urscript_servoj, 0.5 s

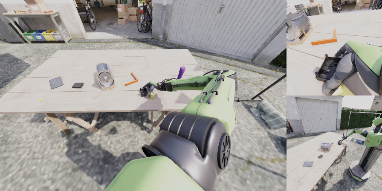R joints -37 80 91 4 133, 446 -471 21, 39 56 -74, 82 -58 -1, 65, tips 15 -8 124, 15 101 125, 6 44 74, -10 40 66. Torso joints 614. Base. Head -48 50. Camera 101 -58 605, 43 -48 -77, -74 -67 0
servoj([-0.6538, 1.3918, 1.5905, 0.0713, 2.3190])
rq_move(82)
set_thumb([0.015, -0.008, 0.124])
set_index([0.015, 0.101, 0.125])
set_middle([0.006, 0.044, 0.074])
set_ring([-0.010, 0.040, 0.066])
set_torso([0.614])
set_base([0.000, 0.000, 0.0000])
set_head([-0.8376, 0.8710])

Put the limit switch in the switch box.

servoj([-0.6760, 1.4997, 1.4656, 0.3781, 2.4326])
set_thumb([0.015, -0.008, 0.125])
set_index([0.015, 0.101, 0.126])
set_middle([0.006, 0.044, 0.073])
set_ring([-0.010, 0.040, 0.065])
set_base([0.000, 0.000, 0.0004])
set_head([-0.8361, 0.8719])
